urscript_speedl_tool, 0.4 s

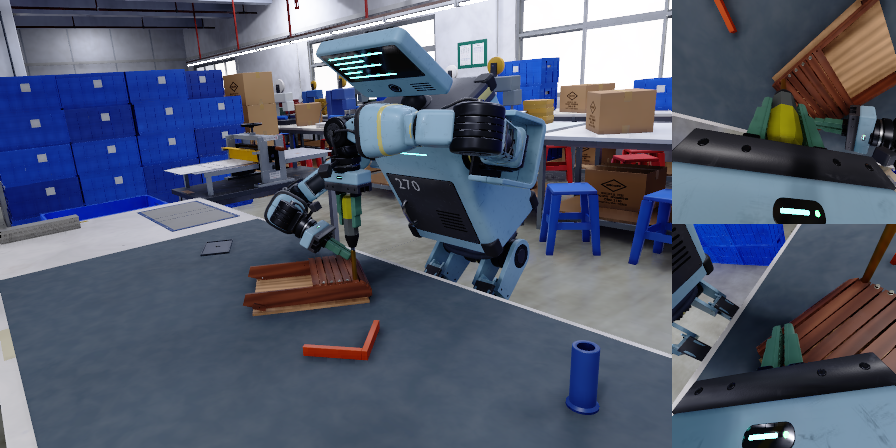R -3 441 1283, 80 50 -34, -40 0 -92, 4. L 9 305 1127, -1 100 -1, -67 0 74, 33. Base. Camera 513, -2 27 96, 100 8 0

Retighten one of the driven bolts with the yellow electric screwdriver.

speedl(in_tool([-0.006, 0.000, 0.004, 0.00, 0.00, 0.00]), a=5) # right
rq_move(239) # right
speedl(in_tool([-0.002, -0.002, -0.013, 0.00, 0.00, 0.00]), a=5) # left
rq_move(252) # left
set_base([0.000, 0.000, 0.000])
